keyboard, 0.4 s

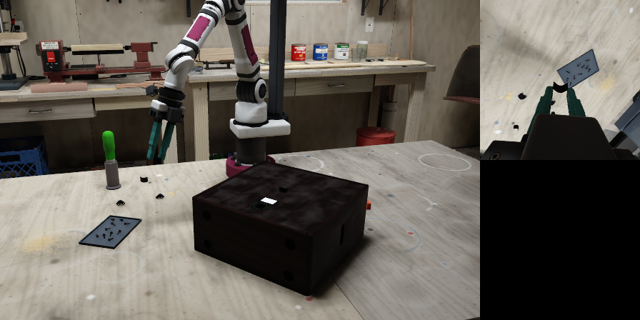R -217 368 1053, -28 95 -14, -70 -30 -65, 23. Camera 553, 0 34 94, 100 0 0

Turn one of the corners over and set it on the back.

> d77 r16 s63 k8 e20 l12 x23
